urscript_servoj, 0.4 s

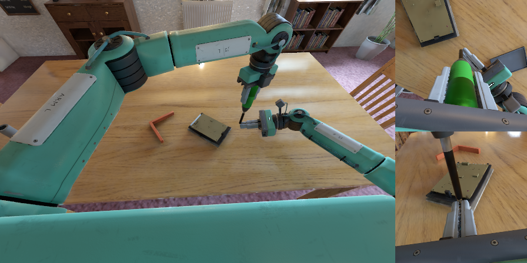R joints 24 60 -41 102 -47 50 -84, 528 -227 58, 15 94 -30, 99 -16 0, 2. L joints 94 -11 -86 71 -87 94 -73, 533 -212 213, 0 0 -100, 42 -91 0, 35. Torso joints 563. Base. Head -3 54. Camera 128 -7 584, 58 -3 -81, -5 -100 0
servoj([0.4162, 1.0518, -0.7191, 1.7859, -0.8200, 0.8725, -1.4662]) # right
rq_move(251) # right
servoj([1.6481, -0.1947, -1.5012, 1.2307, -1.5183, 1.6478, -1.2737]) # left
rq_move(175) # left
set_torso([0.563])
set_base([0.000, 0.000, 0.0000])
set_head([-0.0537, 0.9442])

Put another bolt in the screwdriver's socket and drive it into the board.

servoj([0.4144, 1.0518, -0.7153, 1.7865, -0.8145, 0.8737, -1.4699]) # right
rq_move(255) # right
servoj([1.6525, -0.1969, -1.5001, 1.2310, -1.5180, 1.6506, -1.2711]) # left
rq_move(255) # left
